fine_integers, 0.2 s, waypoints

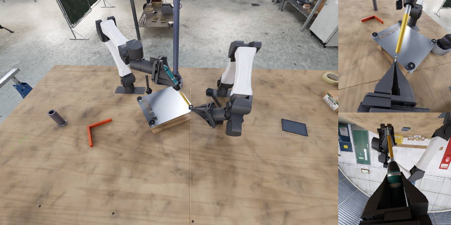R 281 9 265, 20 97 -13, -95 16 -27, 33. L 332 105 154, -24 -83 -51, -93 34 -11, 2. Camera 806 51 719, -62 -8 -78, -8 100 -4
28139,934,26502,-12966,12011,8033,3281,33207,10489,15400,12140,-18582,8311,170

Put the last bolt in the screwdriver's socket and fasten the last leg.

28139,935,26302,-12945,11983,8042,2315,33024,10274,15800,12226,-18487,8300,0
